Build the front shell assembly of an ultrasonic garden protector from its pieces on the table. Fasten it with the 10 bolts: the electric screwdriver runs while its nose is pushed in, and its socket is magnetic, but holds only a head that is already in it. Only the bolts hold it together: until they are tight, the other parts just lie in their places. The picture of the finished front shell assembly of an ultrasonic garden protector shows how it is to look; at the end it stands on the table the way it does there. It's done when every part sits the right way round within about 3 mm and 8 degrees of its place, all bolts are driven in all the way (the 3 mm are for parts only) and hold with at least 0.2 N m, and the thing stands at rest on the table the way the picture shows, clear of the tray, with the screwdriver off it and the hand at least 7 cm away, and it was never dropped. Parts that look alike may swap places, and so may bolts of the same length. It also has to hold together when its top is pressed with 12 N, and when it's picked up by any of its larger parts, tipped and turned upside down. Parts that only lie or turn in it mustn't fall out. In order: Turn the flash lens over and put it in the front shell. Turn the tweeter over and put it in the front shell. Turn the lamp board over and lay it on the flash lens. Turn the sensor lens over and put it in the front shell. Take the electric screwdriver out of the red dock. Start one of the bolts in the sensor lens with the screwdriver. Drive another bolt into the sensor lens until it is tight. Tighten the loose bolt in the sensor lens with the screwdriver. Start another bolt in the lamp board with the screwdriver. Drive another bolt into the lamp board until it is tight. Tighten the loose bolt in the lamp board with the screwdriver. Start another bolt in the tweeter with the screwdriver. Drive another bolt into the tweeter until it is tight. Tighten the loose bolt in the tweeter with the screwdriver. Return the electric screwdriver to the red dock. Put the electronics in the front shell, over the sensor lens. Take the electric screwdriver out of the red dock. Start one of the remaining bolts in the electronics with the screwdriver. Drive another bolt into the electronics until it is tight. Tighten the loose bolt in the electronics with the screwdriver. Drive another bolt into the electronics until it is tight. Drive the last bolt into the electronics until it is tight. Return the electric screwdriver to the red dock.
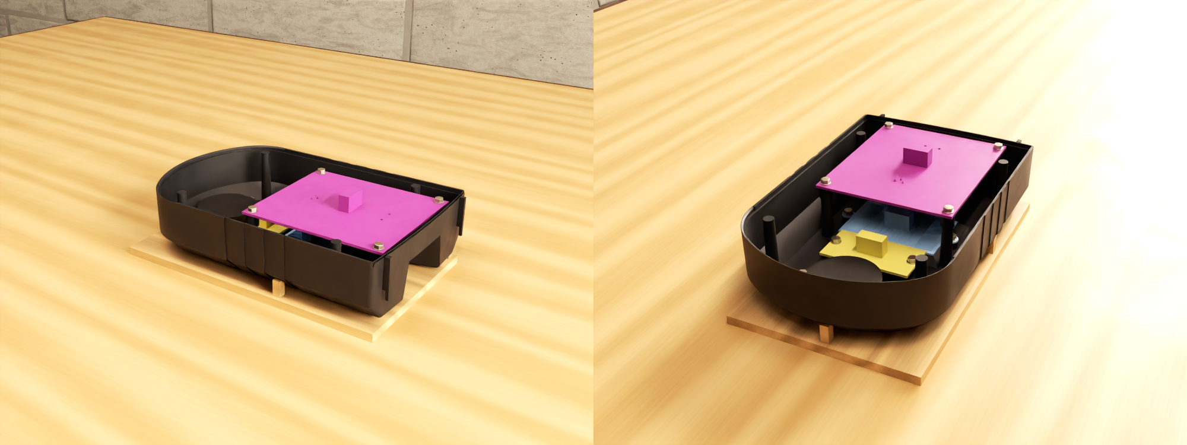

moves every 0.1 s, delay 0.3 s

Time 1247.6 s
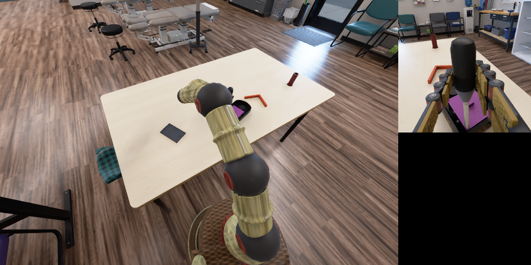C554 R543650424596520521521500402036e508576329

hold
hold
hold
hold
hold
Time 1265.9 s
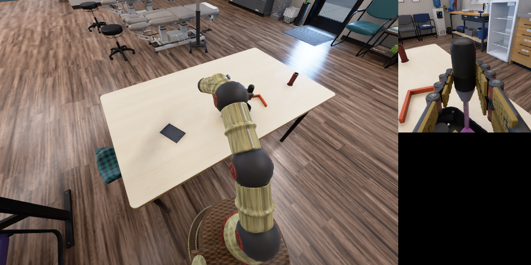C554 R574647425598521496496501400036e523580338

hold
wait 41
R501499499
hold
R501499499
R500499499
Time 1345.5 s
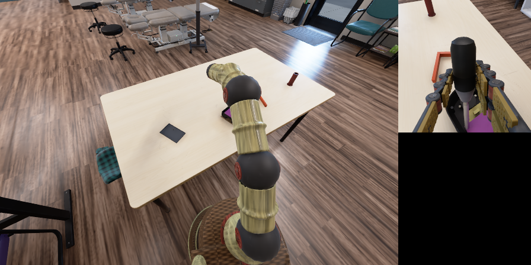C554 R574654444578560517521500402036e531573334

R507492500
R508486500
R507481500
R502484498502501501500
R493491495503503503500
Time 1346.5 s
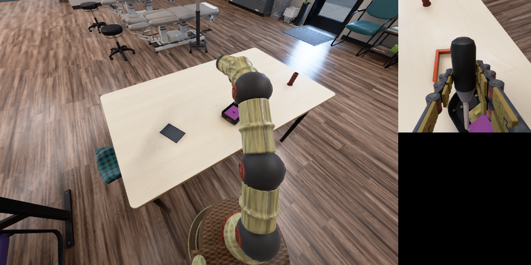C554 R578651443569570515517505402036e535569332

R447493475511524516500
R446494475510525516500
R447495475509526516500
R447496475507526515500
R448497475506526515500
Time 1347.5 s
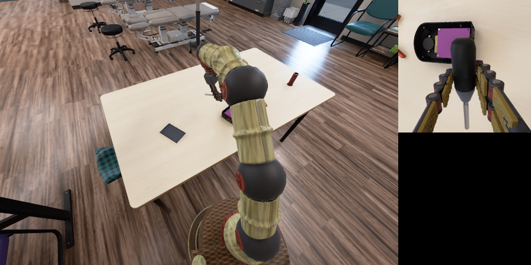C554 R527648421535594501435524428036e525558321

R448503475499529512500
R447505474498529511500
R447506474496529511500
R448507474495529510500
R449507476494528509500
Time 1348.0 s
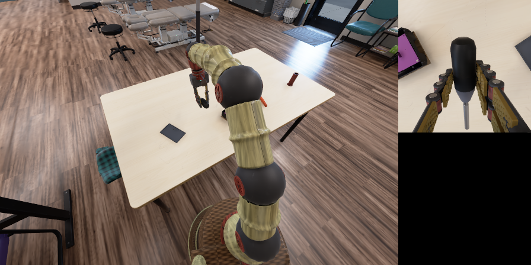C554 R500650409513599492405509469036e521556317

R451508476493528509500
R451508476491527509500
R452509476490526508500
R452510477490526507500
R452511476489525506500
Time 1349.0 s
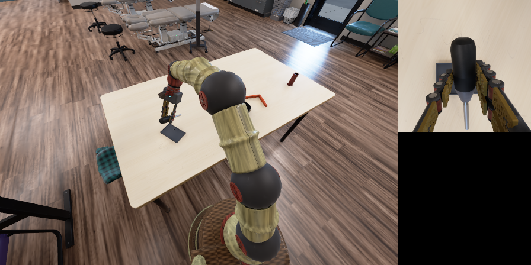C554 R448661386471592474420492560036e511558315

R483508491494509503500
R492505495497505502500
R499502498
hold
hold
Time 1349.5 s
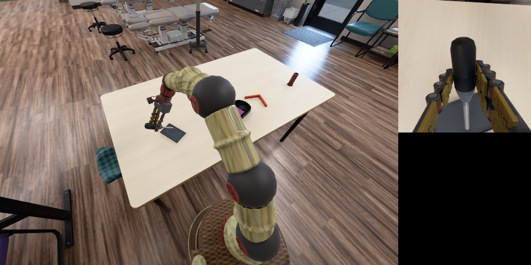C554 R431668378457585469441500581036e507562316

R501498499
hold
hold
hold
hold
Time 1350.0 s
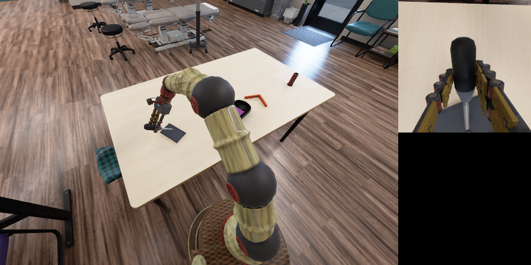C554 R431669378456584469442500582036e506562316

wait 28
R502498500500499500500
R503499500500498500500
R503500500500497500500
R504501499500497500500
R504501499501497500500
R503502499
R502501499
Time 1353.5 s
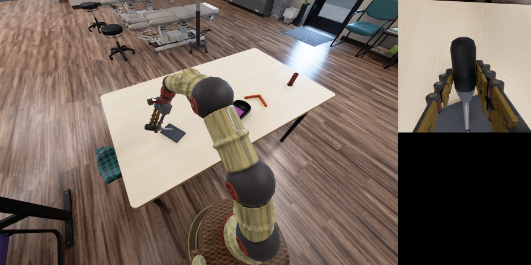C554 R431670378457584468440501580036e506563317

R502502499
R502501500
R501501500
R501500500
R501500499
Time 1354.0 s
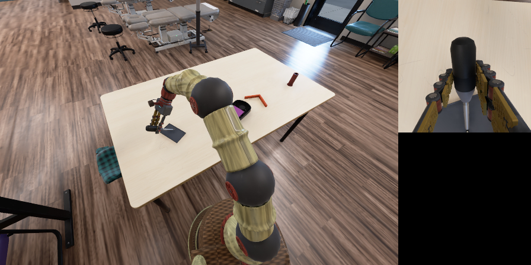C554 R432672378458585467438500579036e506564318

R501497499
hold
hold
hold
hold
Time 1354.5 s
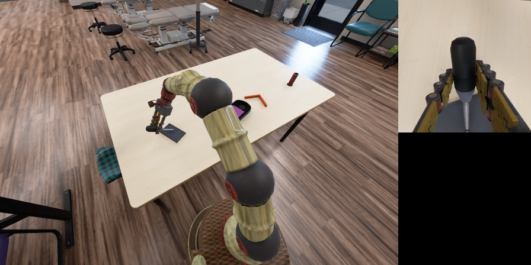C554 R432673378459585468438500579036e505564318

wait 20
R502496499
R503495500
R504493501
R504493502
R504495502
R505498502
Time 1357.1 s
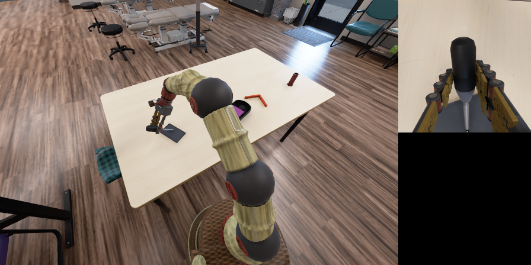C554 R432673378458585467438500579036e506564318

R505500502
R504500501
R504500501500501500500
R503500502500503500500
R503499505500508500500
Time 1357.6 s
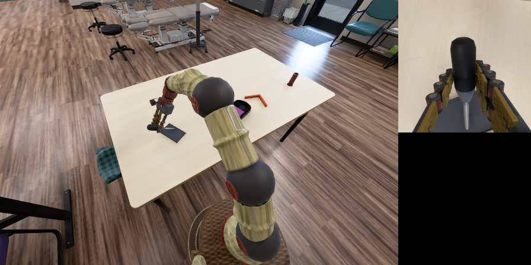C554 R434672379458585467438500579036e507564318

R503499506500513500500
R503498508500517501500
R503498508499519501500
R504498509499519501500
R505499509500518500500
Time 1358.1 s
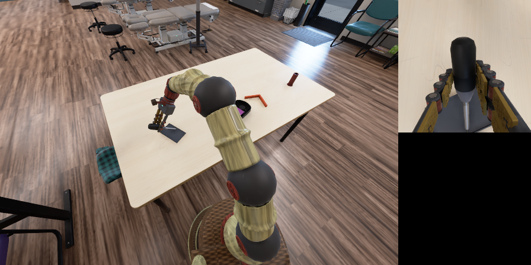C554 R435673382456585472447500585036e508563318

R506498510500518501500
R507498510500518501500
R509498511500519501500
R509498511500519501500
R510498511500518501500
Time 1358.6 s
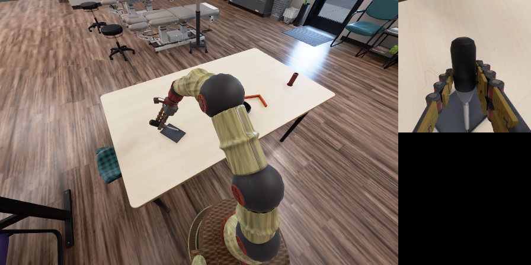C554 R436673387449585487476500597036e511559314

R511498511500518501500
R511498509500516501500
R509498507500513501500
R506498504500508501500
hold
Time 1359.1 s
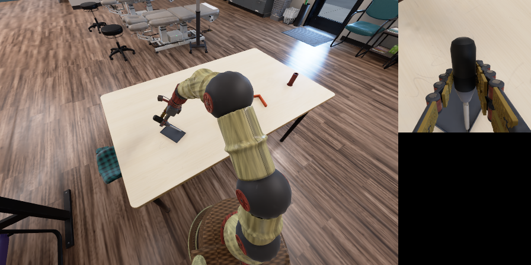C554 R441673394447585504508500600036e514555310

R501498499
hold
hold
hold
hold
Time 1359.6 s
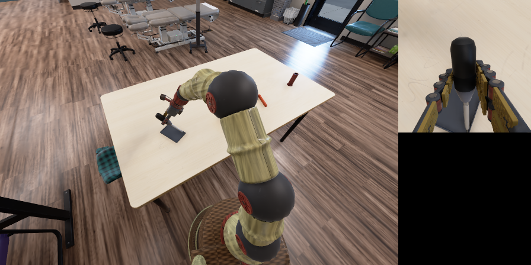C554 R443673396449585511521500598036e515553308

hold
hold
hold
hold
hold
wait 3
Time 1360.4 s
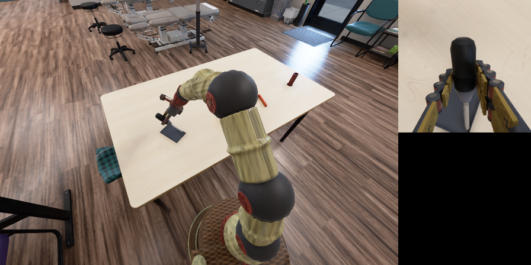C554 R443673396449585511521500598036e515553308

hold
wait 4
R502498501501502501500
R504498502501503501500
R505498503500505501500
R506498503500505501500
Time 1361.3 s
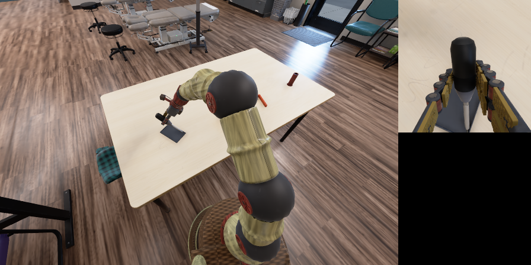C554 R443673396448585511521500598036e515553308

R505497502500504501500
R505496500
R505495498501500500500
R505495497
R502496498501500499500
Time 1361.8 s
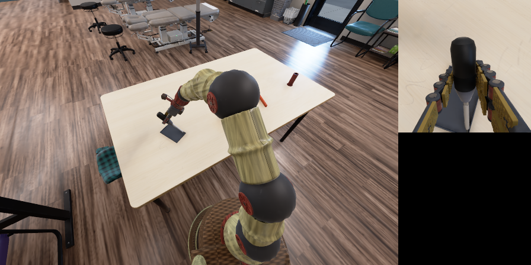C554 R445673397449585514528501596036e516553307

R499498499500500498500
R496500500499500496500
R495502500498500495500
R495503500498500494500
R496504500498500493500
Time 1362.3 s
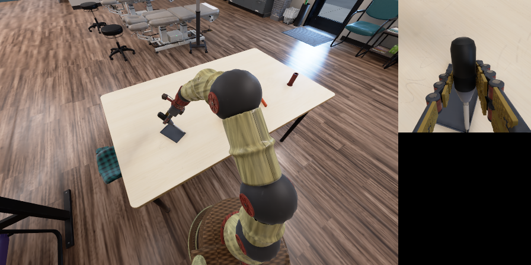C554 R446672397450585515529500596036e516552307

R495504501499500493500
R495504500499500494500
R496504500498500494500
R496503500498500494500
R496504501499500494500
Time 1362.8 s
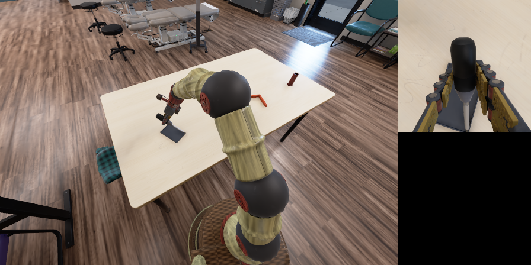C554 R443675397460591512528500596036e511554309

R495505500499500494500
R495503501499500494500
R495504500498500493500
R496504500498500493500
R496504500498500494500
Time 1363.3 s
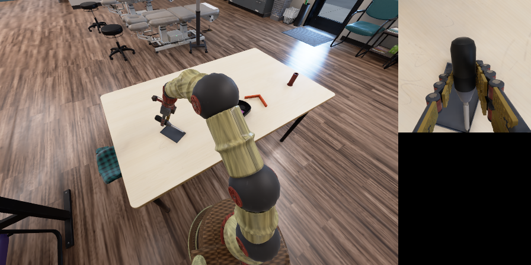C554 R441679398470595509528500596036e506557312

R495503500499500494500
R496504500499500494500
R498503499499500495500
R499502500
R500501499
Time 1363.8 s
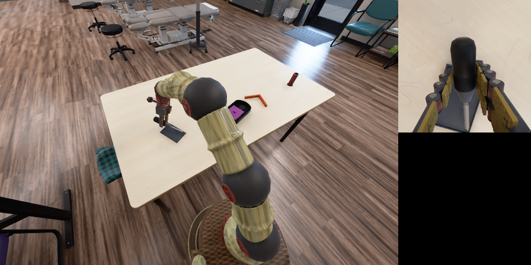C554 R438682398481598506528500596036e501562315

R501500499500500500500
hold
hold
hold
hold
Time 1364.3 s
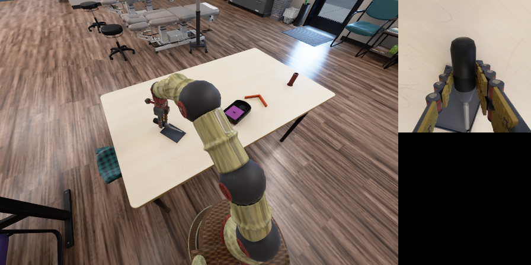C554 R437685398486599505529499596036e498565316

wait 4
R501498499
R501499499
R500500499
R501497499
hold
hold
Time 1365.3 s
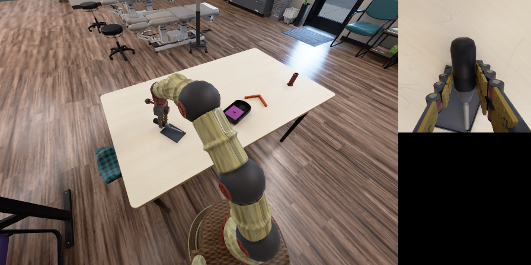C554 R437685398487599504529499596036e498565316

hold
hold
hold
hold
hold
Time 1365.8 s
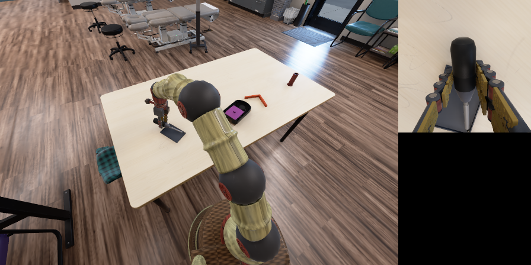C554 R437685398487599504529500596036e498565316

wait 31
R502497500
R503498500
R504498501
R505498500
R505498500
R505498499
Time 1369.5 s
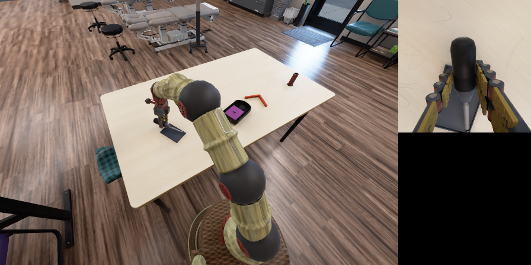C554 R438685399487599504529499596036e498565316

R504498499
R505499498
R505499498
R506499498
R507500498
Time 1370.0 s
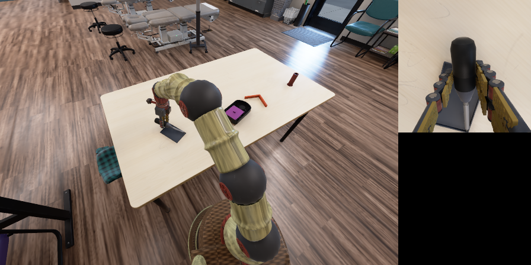C554 R439685399487599504529500596036e499565317

hold
R505500498
R503499499
R500497499
R498493500
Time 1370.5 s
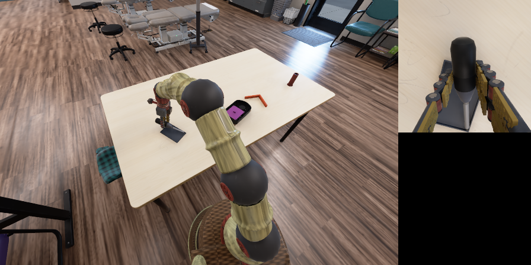C554 R441685399486599505529500596036e500564316

R496487500
R495482500
R497482500
R499486499
R501491499
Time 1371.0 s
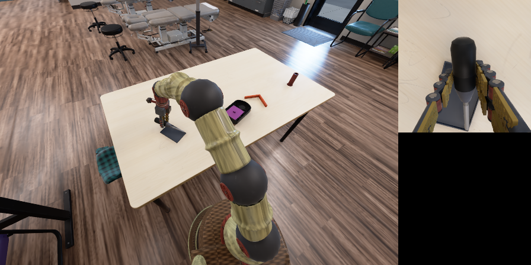C554 R439683398486599505529500596036e499564315

hold
hold
hold
hold
hold
hold
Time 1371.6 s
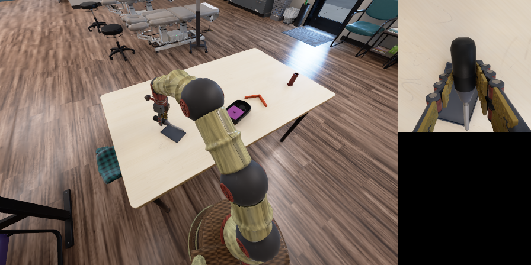C554 R438679399486599505529499596036e500562314

hold
hold
hold
hold
hold
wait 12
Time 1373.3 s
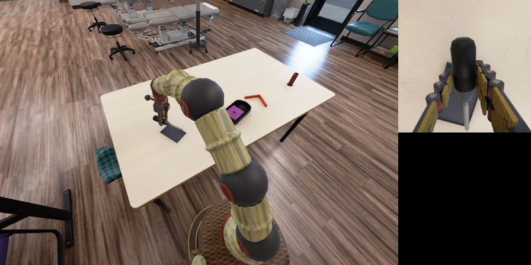C554 R438679399486599505529499596036e500562314

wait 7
R505495499501500501500
R510493500502501502500
R518488500503502503500
R526483501504503505500
R535479502506504507500
R542477502507505509500
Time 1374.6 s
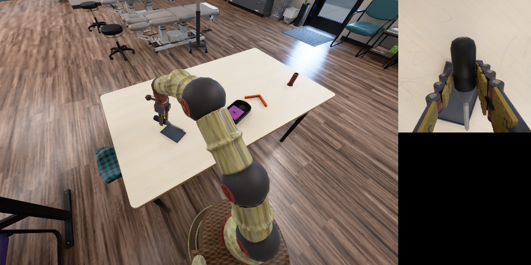C554 R440678399485599506529499596036e501561313

R545475502508505509500
R547474502508505509500
R547475503508505510500
R548476502507505510500
R549476503507505510500
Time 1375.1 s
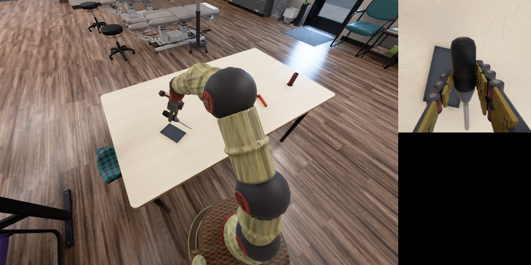C554 R454671400474595516535493593036e515549304

R550476503507505511500
R551479503507505511500
R551481502507505511500
R550482502508505512500
R550484502508505512500
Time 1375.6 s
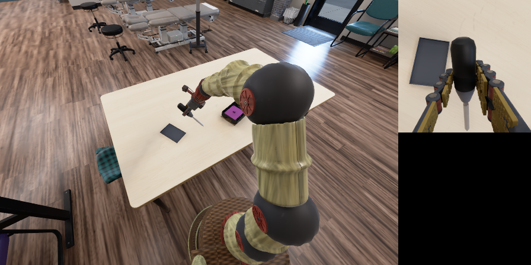C554 R480658402458585533546488588036e531541293

R551485503507505512500
R551487503507504512500
R551489503507504512500
R551490502507504513500
R550491502506504513500
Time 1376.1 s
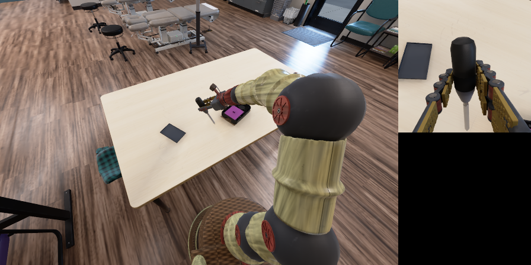C554 R505650404445569548556488582036e542541285

R550492502507503513500
R550494502507503513500
R550495503507503513500
R548495502506503513500
R544495502506502512500
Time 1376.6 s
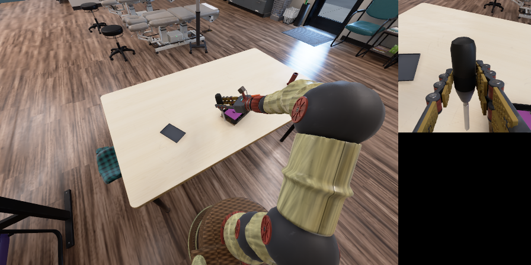C554 R529646406435549558563492577036e553546287

R537496501505502510500
R530497501504501509500
R520497501503501506500
R512498500502501504500
R504497499
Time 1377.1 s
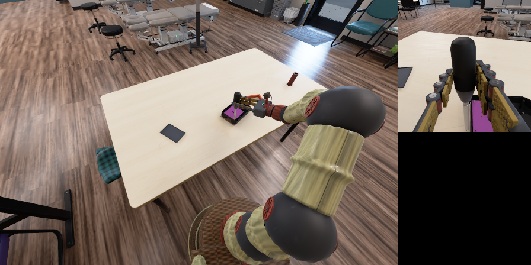C554 R552644407429528565567498574036e566553294

hold
hold
hold
hold
R500498499
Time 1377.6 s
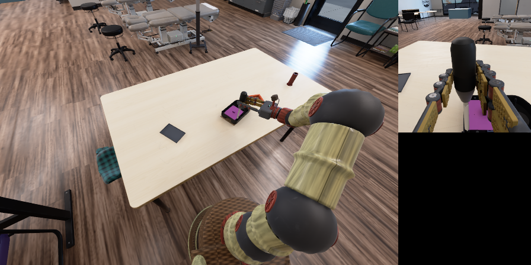C554 R559644407428521566568500573036e571556296

hold
hold
hold
hold
hold
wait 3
